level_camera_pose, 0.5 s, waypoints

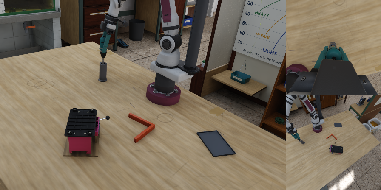R -157 520 1371, -24 97 -10, -38 0 92, 36. Camera 699, 5 49 87, 100 -9 0
R461630593476597490462500592036

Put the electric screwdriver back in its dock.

R461639593476597490462500592001
